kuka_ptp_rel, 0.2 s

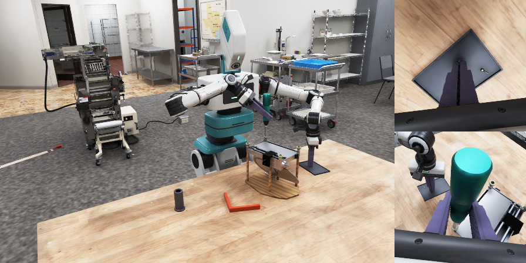R joints 97 42 -72 136 -109 71 55, 412 -2 315, 55 55 -64, 71 -71 0, 31. L joints 71 47 -83 98 -104 85 -79, 469 235 15, 1 0 -100, -77 64 0, 2. Torso joints 312. Base. Camera 1533 -942 768, -85 41 -34, 45 89 -5

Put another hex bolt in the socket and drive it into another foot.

R: PTP_REL {A1 -0.05, A2 -0.12, A3 -0.07, A4 -0.05, A5 -0.15, A6 0.00, A7 0.06}
R: GRIP(0.0)
L: GRIP(0.0)
